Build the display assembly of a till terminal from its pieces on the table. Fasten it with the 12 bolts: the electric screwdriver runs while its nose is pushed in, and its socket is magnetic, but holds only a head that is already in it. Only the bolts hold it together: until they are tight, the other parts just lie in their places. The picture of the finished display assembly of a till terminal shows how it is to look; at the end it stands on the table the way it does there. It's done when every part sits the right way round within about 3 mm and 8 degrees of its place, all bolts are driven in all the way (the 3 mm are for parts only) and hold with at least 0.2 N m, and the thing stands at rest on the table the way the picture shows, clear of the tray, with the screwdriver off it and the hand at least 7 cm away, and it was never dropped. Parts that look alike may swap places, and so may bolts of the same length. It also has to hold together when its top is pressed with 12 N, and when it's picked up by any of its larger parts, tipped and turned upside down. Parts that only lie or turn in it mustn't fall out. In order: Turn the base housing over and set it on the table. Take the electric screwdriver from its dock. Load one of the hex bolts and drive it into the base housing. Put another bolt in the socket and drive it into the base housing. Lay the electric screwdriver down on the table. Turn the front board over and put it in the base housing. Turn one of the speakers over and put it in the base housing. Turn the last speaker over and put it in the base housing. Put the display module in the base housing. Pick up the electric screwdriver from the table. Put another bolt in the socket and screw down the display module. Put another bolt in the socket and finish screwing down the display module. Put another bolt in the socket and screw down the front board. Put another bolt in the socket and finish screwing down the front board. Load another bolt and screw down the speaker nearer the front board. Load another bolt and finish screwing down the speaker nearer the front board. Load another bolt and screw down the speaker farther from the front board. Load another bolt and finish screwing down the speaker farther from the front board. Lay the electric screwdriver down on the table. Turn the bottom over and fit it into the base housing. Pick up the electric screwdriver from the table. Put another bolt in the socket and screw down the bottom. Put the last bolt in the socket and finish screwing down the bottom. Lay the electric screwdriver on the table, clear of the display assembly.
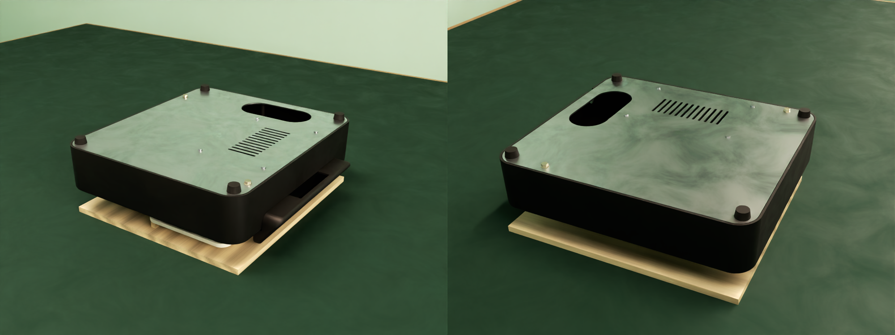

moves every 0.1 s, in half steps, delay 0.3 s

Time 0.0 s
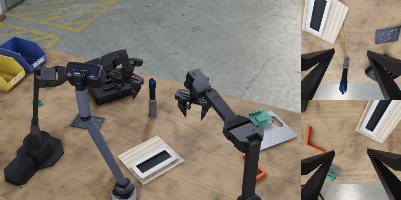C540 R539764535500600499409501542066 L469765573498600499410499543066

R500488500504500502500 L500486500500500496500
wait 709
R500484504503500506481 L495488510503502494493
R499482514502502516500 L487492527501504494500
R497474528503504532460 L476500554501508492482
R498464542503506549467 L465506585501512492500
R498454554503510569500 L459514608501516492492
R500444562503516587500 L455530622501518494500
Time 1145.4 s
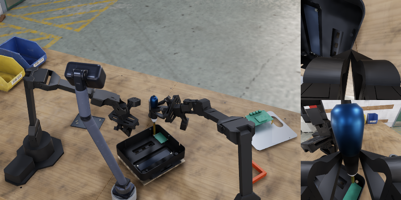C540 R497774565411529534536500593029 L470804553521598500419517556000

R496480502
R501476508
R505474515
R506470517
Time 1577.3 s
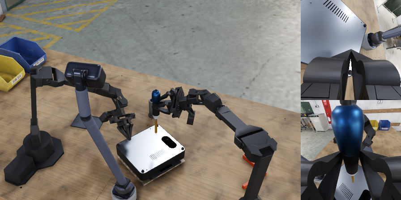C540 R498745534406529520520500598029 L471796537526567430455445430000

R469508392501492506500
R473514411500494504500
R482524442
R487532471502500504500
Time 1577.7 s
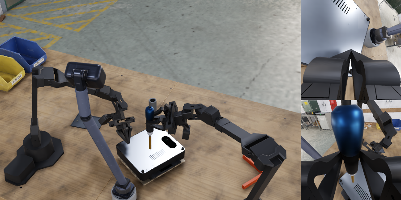C540 R492750515405529512513500599029 L470800537523568431455444430000

R493526489
R496518496
R496510498
R496500498500500504500
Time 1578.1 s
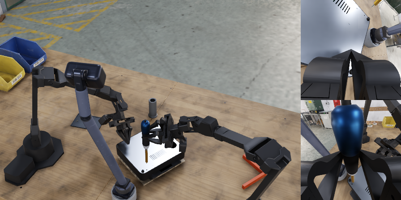C540 R488757506405530510510500599029 L470801537523568431455444430000

hold
hold
hold
hold
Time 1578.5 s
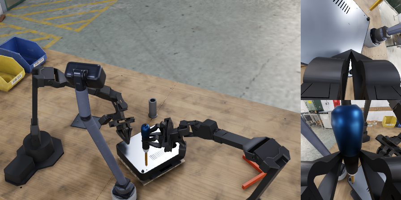C540 R488761506405530510511500599029 L470801537523568431455444430000

hold
hold
hold
hold
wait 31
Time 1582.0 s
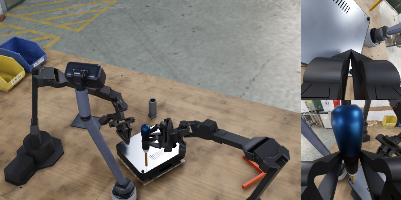C540 R488761506405530510511500599029 L470801537523568431456444430000

hold
R500492498 L502490500
R502498498 L502484500
R502502498 L502482500
R500502498
R500500500
R498496500 L504482502
R498494500
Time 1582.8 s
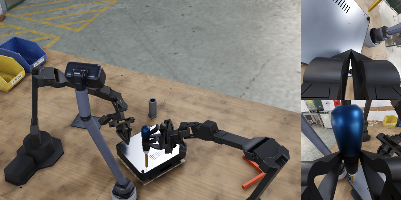C540 R489763505405530510510500599029 L469801537523568431456443430000

R498494500
R498494498
hold
R496490498
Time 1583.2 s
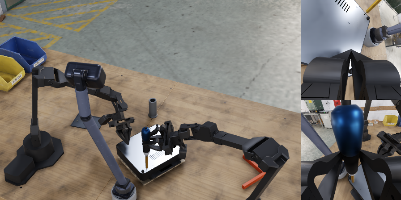C540 R489764505405530510510500599029 L469801536522568430456443430000

hold
R494488497
hold
R496486504
R499482512
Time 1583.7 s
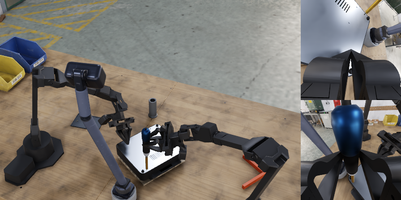C540 R489765505405530510511500599029 L469801537522568430456443430000

R501480514
R501476514
R497474508
R494474503
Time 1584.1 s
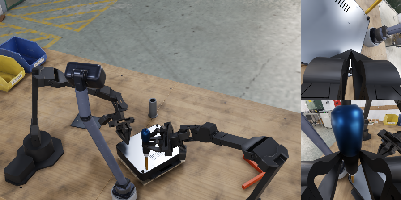C540 R488766505405530510510501599029 L469801537522568430456443430000

R494474501
hold
hold
R494474501
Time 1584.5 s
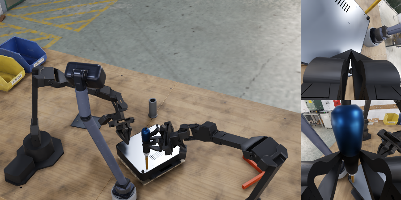C540 R489765506405530510511502599029 L469801537522568430456443430000

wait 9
R496474502
R500476498
R502476496
R502480496
hold
R500476496
hold
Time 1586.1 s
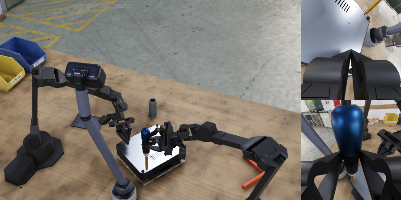C540 R488766505405531510511501599029 L469801537522568430456443430000

hold
R500476498
R500478504
R501478510
hold
R499478510
R498474502
R496472496
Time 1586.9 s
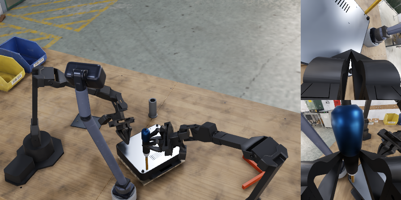C540 R489766505405530509510501599029 L469801537522568430456443430000

hold
R496472498
R499476506
R501478512
